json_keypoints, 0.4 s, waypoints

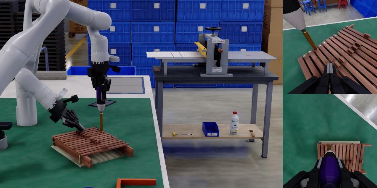R 448 66 218, 1 1 -100, 57 -82 0, 34. L 356 15 87, 71 0 -70, -9 -99 -9, 0. Camera 585 -1731 669, 2 97 -24, 100 -2 0
{"right": {"points": [446.1, 65.0, 337.8, 432.3, 88.0, 217.8, 463.1, 44.1, 217.8]}, "left": {"points": [270.4, 15.7, 171.1, 354.8, 5.5, 85.9, 356.6, 25.3, 87.7]}}

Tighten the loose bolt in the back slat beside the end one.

{"right": {"points": [446.7, 64.1, 333.5, 435.7, 83.7, 213.6, 460.8, 47.7, 213.4]}, "left": {"points": [271.1, 16.2, 169.9, 355.4, 6.0, 84.6, 357.3, 26.0, 86.4]}}
